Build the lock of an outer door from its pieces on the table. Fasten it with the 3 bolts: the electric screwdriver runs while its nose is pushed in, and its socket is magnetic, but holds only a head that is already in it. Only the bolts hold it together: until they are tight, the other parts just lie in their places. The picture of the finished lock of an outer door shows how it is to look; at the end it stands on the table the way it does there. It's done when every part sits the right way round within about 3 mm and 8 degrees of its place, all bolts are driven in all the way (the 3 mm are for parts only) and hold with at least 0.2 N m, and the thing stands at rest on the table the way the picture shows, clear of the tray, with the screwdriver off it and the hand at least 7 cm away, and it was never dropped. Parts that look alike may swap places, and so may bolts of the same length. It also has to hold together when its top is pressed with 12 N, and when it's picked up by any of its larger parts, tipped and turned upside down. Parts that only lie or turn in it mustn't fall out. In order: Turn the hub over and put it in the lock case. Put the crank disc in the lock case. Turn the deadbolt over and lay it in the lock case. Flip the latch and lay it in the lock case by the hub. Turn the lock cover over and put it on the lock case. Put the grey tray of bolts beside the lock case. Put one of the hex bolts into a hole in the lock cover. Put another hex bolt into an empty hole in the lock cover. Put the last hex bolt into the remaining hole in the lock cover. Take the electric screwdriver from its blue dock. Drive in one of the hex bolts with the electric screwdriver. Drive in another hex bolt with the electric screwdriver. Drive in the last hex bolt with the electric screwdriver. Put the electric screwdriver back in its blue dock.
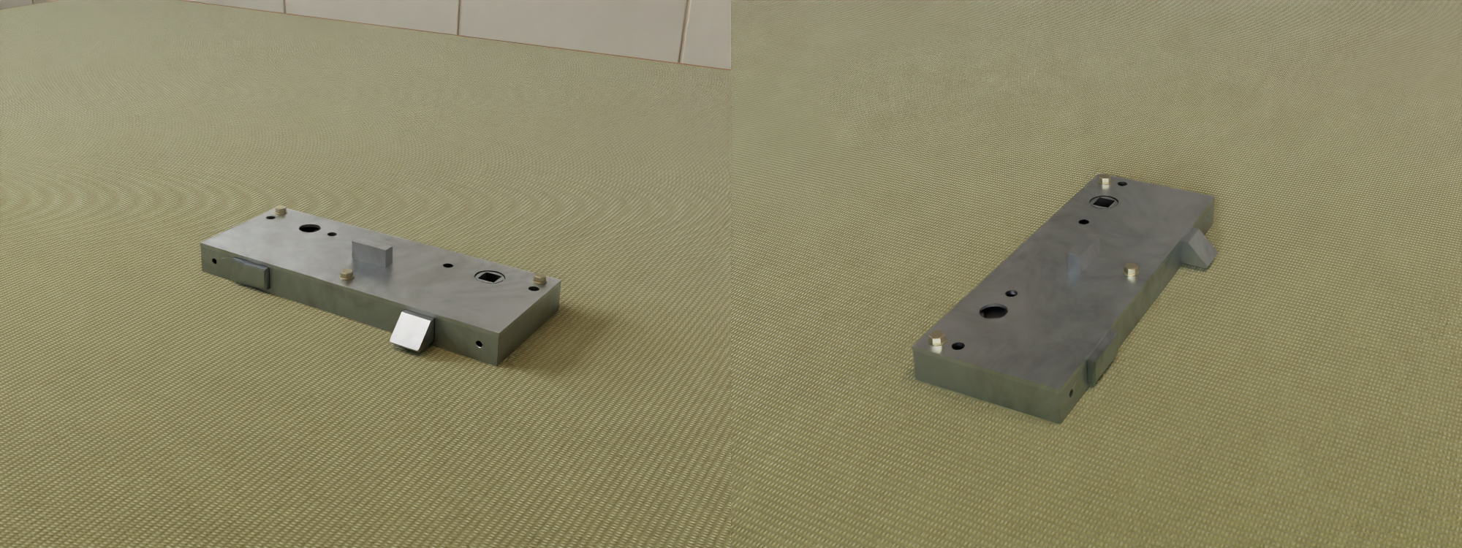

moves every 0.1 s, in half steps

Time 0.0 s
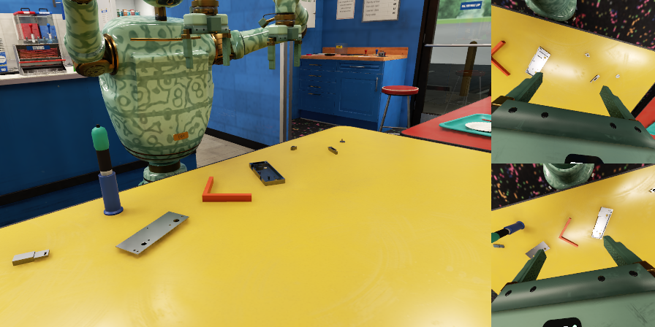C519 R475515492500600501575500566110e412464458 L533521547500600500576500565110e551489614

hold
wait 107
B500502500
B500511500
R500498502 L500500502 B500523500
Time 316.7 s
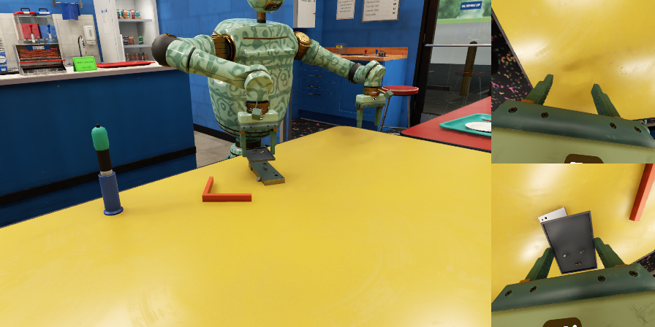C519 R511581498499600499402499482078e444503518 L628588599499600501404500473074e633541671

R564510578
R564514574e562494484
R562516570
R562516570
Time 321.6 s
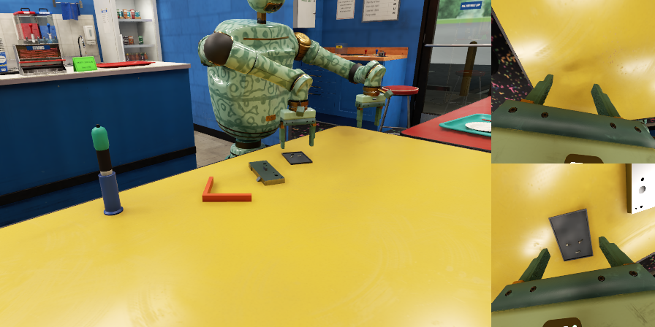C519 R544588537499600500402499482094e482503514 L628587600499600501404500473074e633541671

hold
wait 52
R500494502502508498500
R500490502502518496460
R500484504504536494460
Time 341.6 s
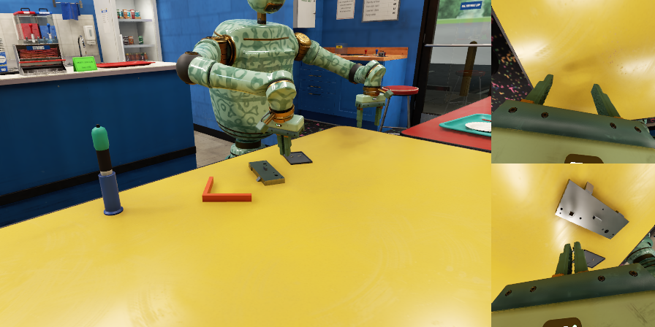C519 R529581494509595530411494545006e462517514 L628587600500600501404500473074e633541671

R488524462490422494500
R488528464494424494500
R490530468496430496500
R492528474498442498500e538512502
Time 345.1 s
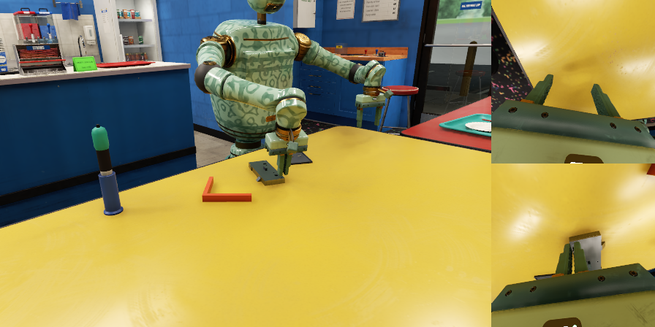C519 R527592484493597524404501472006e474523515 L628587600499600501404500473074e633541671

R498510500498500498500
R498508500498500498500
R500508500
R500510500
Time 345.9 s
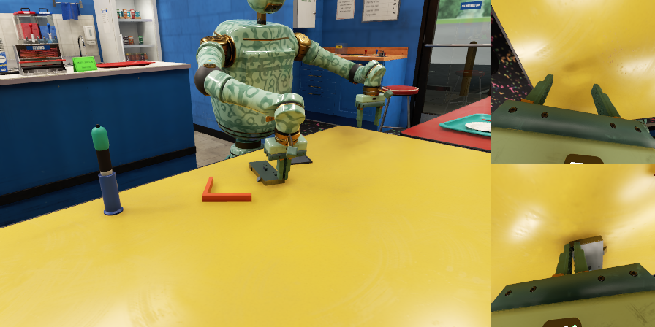C519 R526595484494597524404501472006e473525515 L628587600500600501404500473074e633541671

hold
hold
hold
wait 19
R498500502500500500505
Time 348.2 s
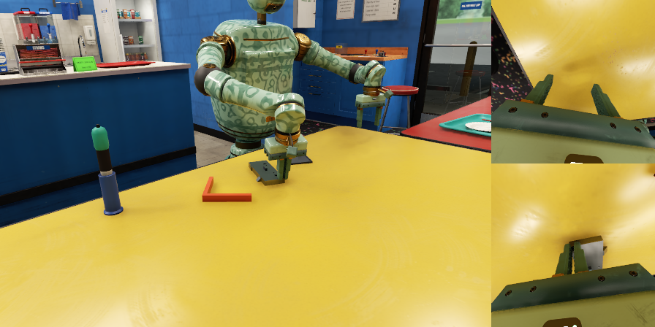C519 R526595484494597524404501472006e473525515 L628587600499600501404500473074e633541671

hold
hold
hold
hold
R500496500
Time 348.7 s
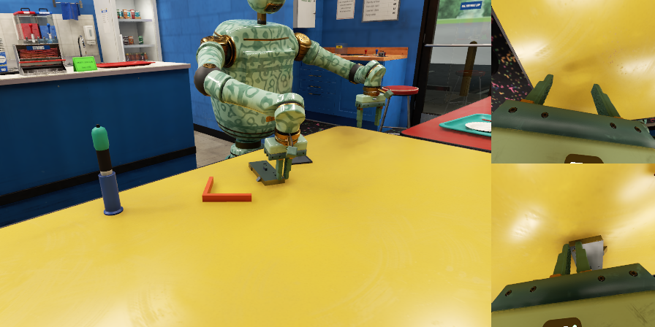C519 R526595484494597524404501472011e473525515 L628587600499600501404500473074e633541671

R500490500
R500482500
R500476502
R500474502
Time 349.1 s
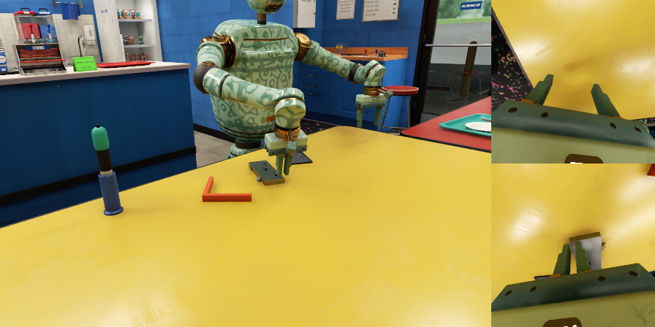C519 R527591484494597523404501472011e472524515 L628587600499600501404500473074e633541671

R498474500
R498478500
R500484502
hold
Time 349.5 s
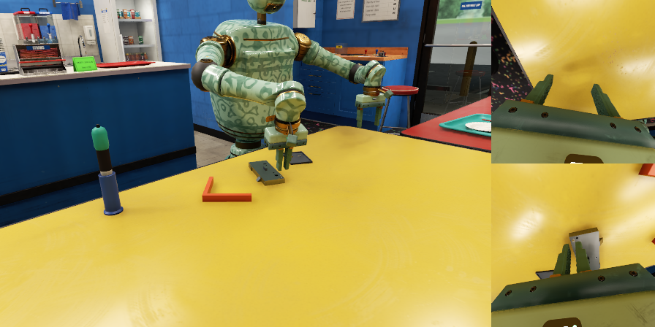C519 R526587484494597523404501472011e471522514 L628587600499600501404500473074e633541671

R500498500
hold
hold
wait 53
R500498504
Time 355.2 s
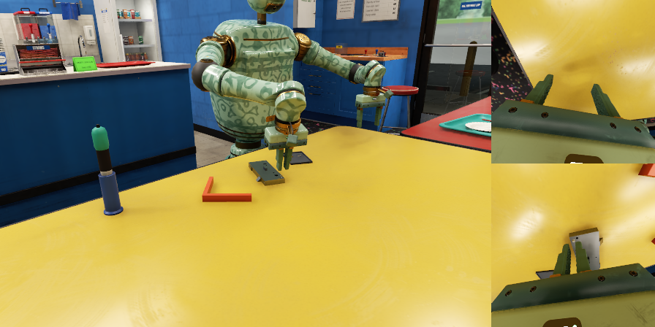C519 R526588484494597524404501472011e472522514 L628587600499600501404500473074e633541671

R502496510496506506500
R504492522490512512500
R508486538482522522500
R510484554474532530500
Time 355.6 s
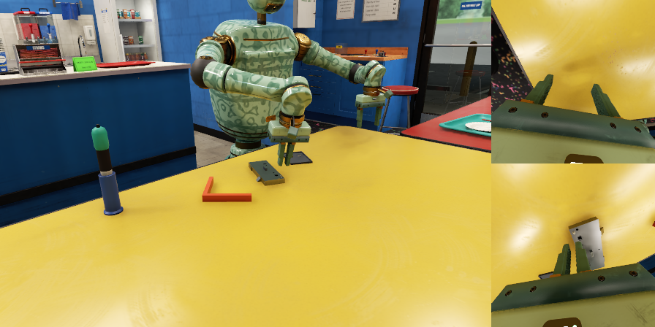C519 R528586490485598515402487484011e471520514 L628587600499600501404500473074e633541671

R514486564468540534500
R514488570464542534519
R514490570462542532500
R514494570458542530500
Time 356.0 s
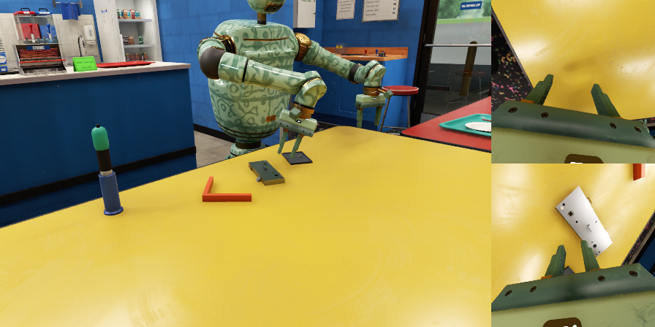C519 R530583504464593497408466521030e478513514 L628587600499600501404500473074e633541671

R518500572456542528500
R518504572452540526500
R518506570450538522500
R518510570446536520500
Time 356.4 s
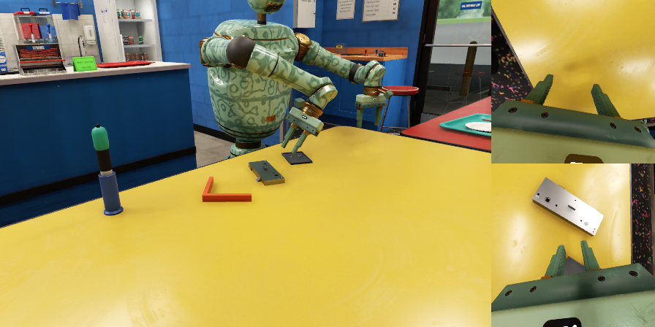C519 R534584519445581478426465558030e498506518 L628587600499600501404500473074e633541671

R518516570444534518500
R520522568444530514500
R518524566446526510500e598526574
R514524560450522508500e576542568
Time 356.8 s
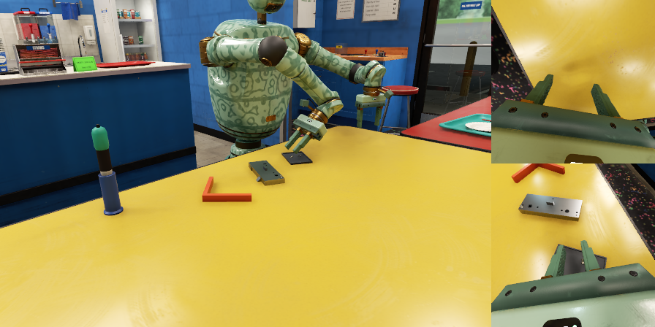C519 R538589534431562462444488582030e523507533 L628587600499600501404500473074e633541671

R508520544464516506500
R506514528478510502500e532524534
R504506514490504500500
hold
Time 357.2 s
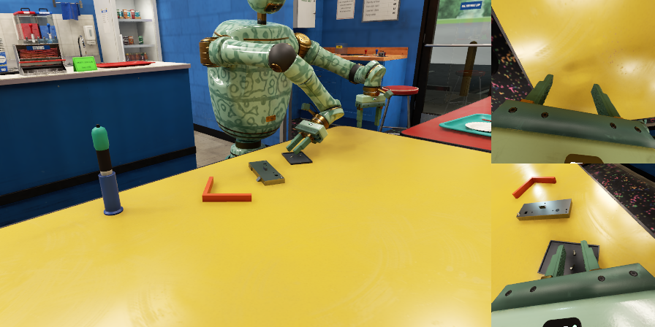C519 R539591539427554458449499586030e531512541 L628587600499600501404500473074e633541671

R498498500500500500500
hold
hold
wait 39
R500500500500500500497
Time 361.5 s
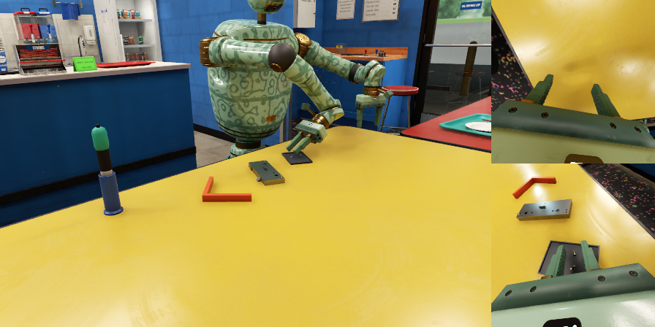C519 R539591539427554458449499586029e531512541 L628587600499600501404500473074e633541671

R498502502500498500500
R498506502500496500497
R498508500500494500500
R500508498500494500497
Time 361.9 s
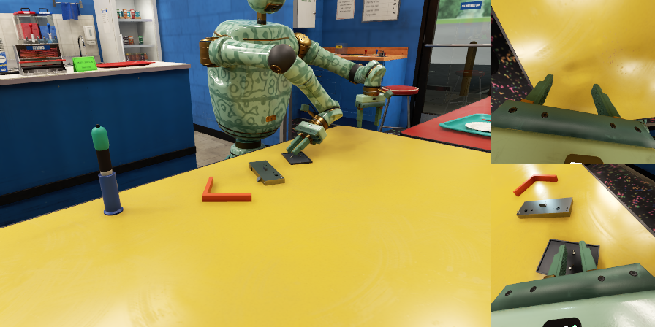C519 R539593539429554456447499585021e531513541 L628587600499600501404500473074e633541671

R500506500
R500506500500500500497
R500508500
R500510500500500500497
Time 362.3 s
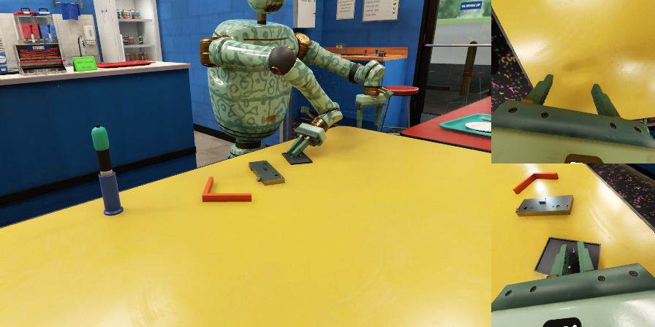C519 R539595538429554455446499584015e531515541 L628587600499600501404500473074e633541671

R500510500e494518496
R500508500500498500497
R498500500500500500500
hold
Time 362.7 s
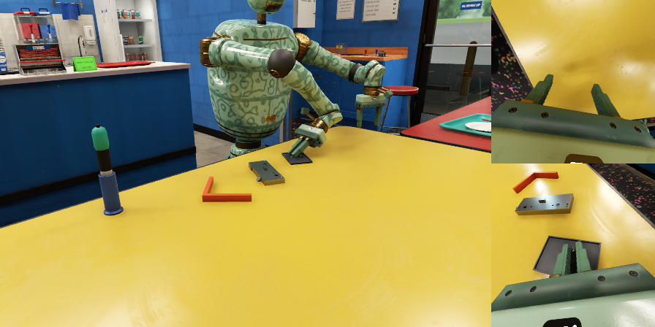C519 R539595538429554455446499584012e530517541 L628587600499600501404500473074e633541671

hold
hold
hold
R500500502500500500503
R500500502500500500497
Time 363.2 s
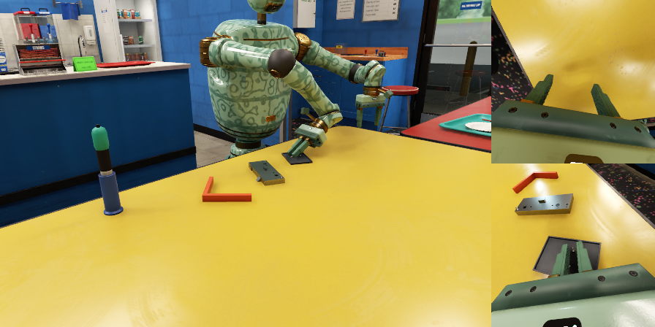C519 R539595539429554455446499584015e530517541 L628587600499600501404500473074e633541671

R500500500500500498497
hold
R498500500500500500497
hold
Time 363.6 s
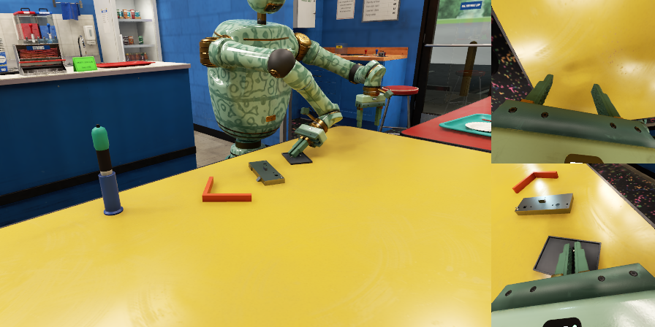C519 R539595538429554455446499584007e530517541 L628587600499600501404500473074e633541671

R498500500500500500497
hold
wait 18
R500498500
R500494500
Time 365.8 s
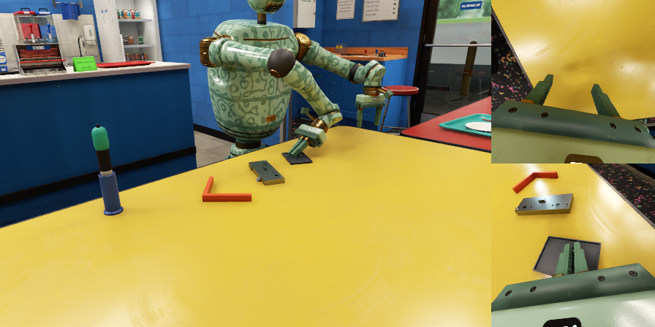C519 R539595538429554455446499584006e530517541 L628587600499600501404500473074e633541671

R498486498502500496500
R488476490504500490500
R478468478506502482500
R468464464510504470500
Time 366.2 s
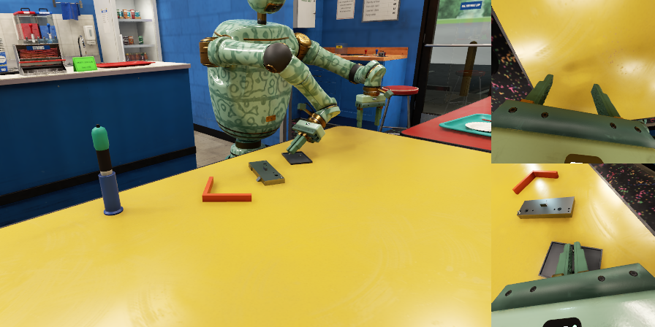C519 R536591536433560457446501584006e525511535 L628587600499600501404500473074e633541671

R460466452514506458500
R454476446518508452500
R452486446520508450500
R454490446520508452500
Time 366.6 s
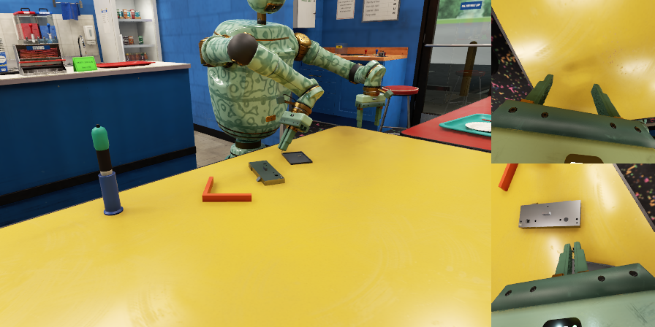C519 R527586525456584469452507587006e494504517 L628587600499600501404500473074e633541671

R454492446522510452500
R454496446522510452500
R452502446524510452500
R452508448524510454500
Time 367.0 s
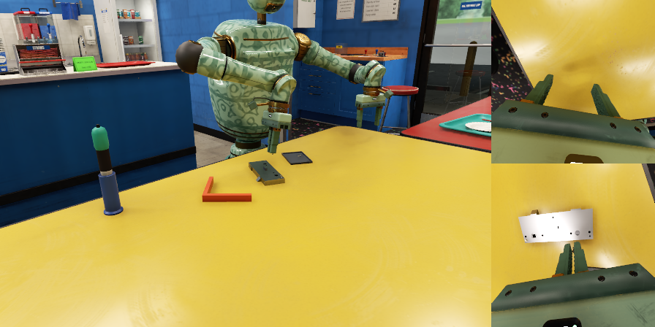C519 R518585514488598486461508592006e457509515 L628587600499600501404500473074e633541671

R452512448526512454500
R456516452524510458500
R460518458522510462500
R472514468516508472500
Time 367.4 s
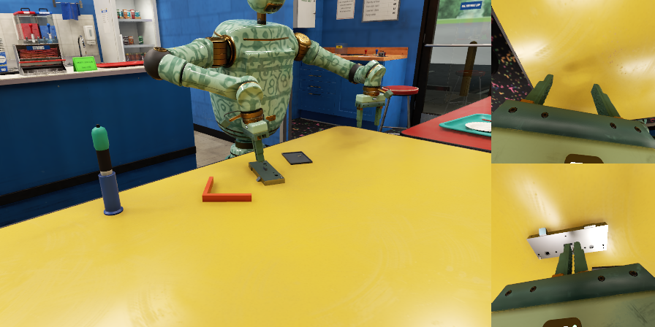C519 R509589504518598504470502595006e433513523 L628587600499600501404500473074e633541671

R484508480510504482500
R494504492
hold
hold
hold
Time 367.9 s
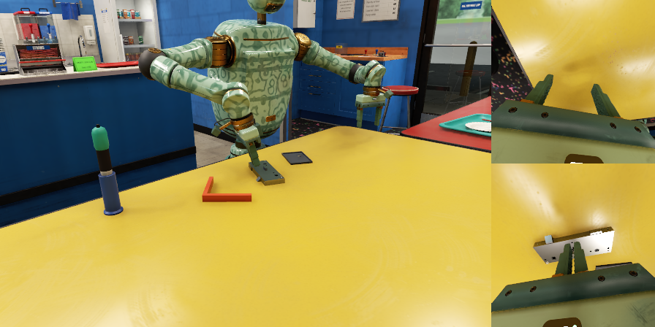C519 R507590501526596507471500596006e430513525 L628587600499600501404500473074e633541671

hold
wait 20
R500500500
R500504498
R500506498
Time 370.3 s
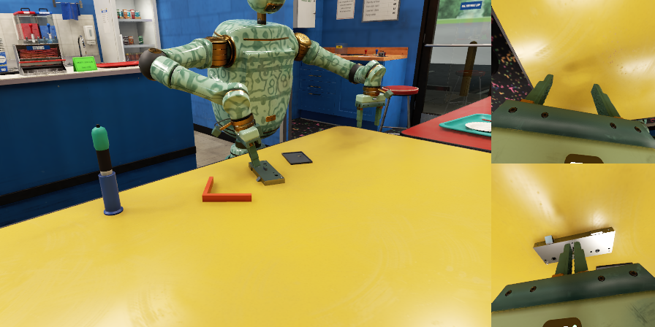C519 R507591501525596507471500596006e430514525 L628587600499600501404500473074e633541671

R500508498
R502508500
R502510500502500500500
R500510500
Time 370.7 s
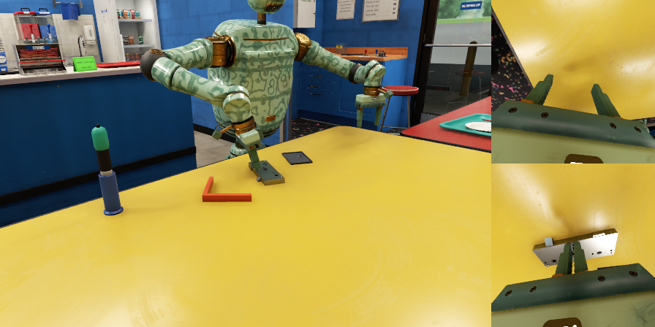C519 R507593500525596508471499596006e431514524 L628587600499600501404500473074e633541671

R500510500
R500508500
R500508500
R500498500
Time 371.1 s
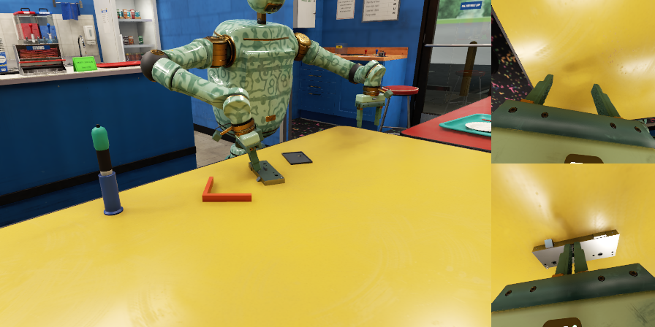C519 R507594500526596508471500596006e432515524 L628587600500600501404500473074e633541671

hold
hold
hold
hold
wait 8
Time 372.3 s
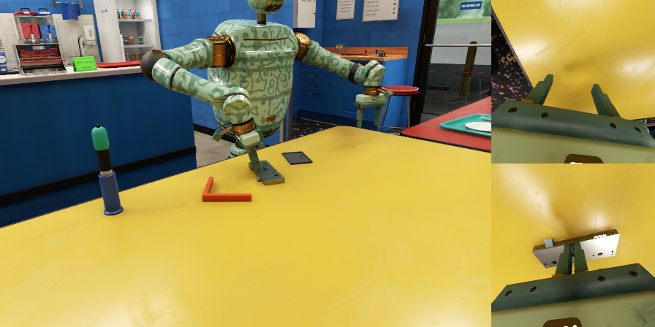C519 R507594500525596508471499596006e432515524 L628587600499600501404500473074e633541671

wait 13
R498500500
hold
R498500500500498500500
R498502500
hold
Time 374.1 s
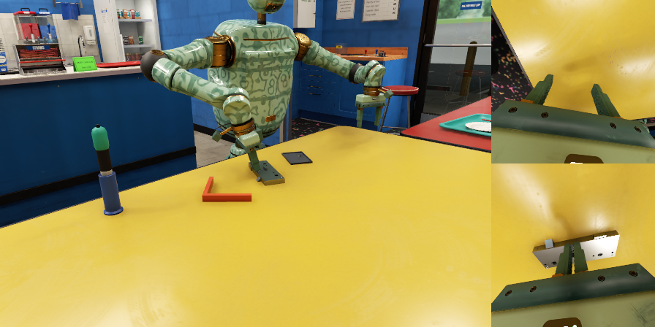C519 R507594500525596509470499596006e432515524 L628587600499600501404500473074e633541671

R498502502
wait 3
R498500502
hold
R500500500
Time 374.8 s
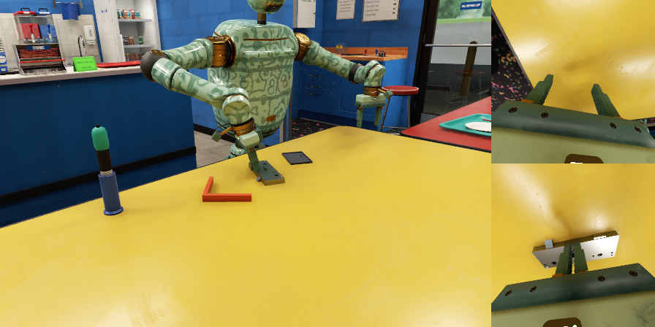C519 R507594500525596508471499596006e432515524 L628587600499600501404500473074e633541671

R500500500
hold
hold
Re492524508
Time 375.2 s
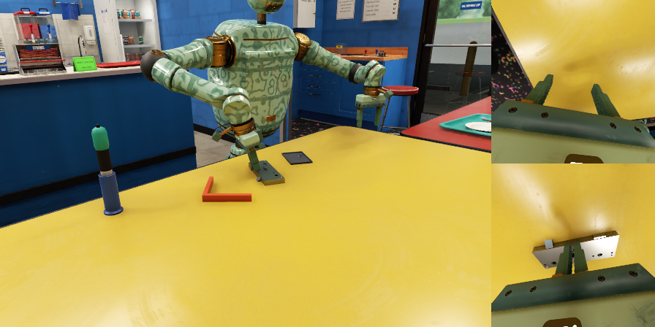C519 R507594500525596509470499596006e432515524 L628587600499600501404500473074e633541671

hold
hold
hold
hold
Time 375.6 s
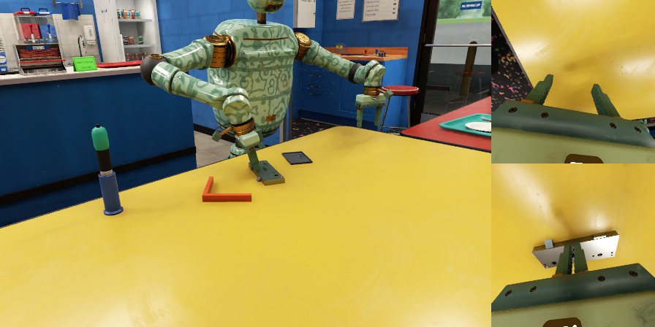C519 R507594500525596509470499596006e431518525 L628587600499600501404500473074e633541671

hold
hold
hold
hold
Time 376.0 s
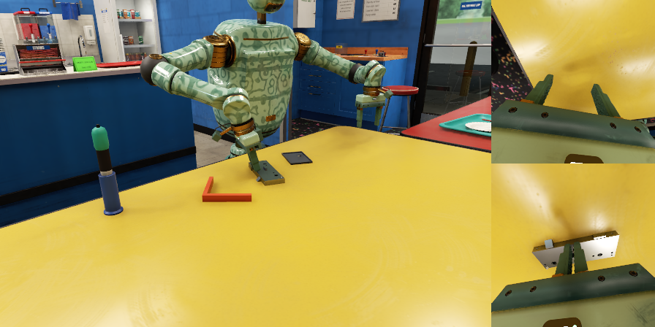C519 R507594500525596509470499596006e431518525 L628587600499600501404500473074e633541671

hold
hold
hold
hold
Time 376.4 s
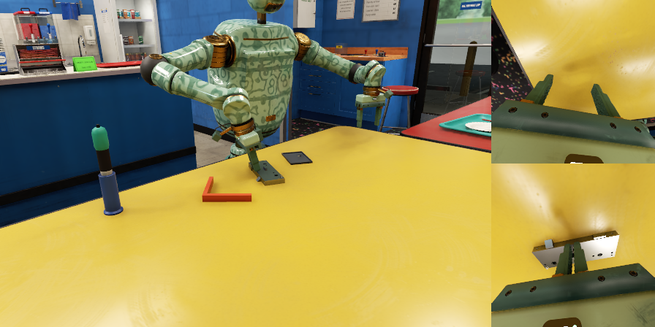C519 R507594500525596509470499596006e431518525 L628587600499600501404500473074e633541671

hold
hold
hold
hold
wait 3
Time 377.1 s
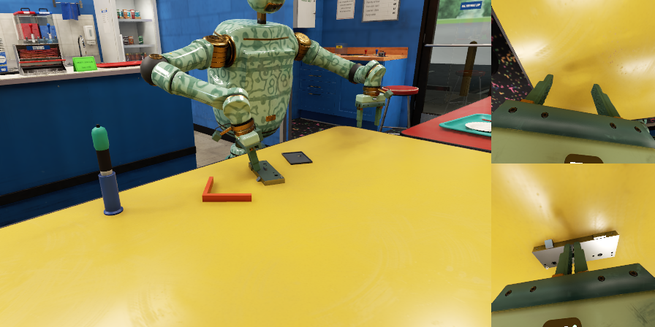C519 R507594500525596509470499596006e431518525 L628587600499600501404500473074e633541671

hold
hold
hold
R500500502498502500500
hold
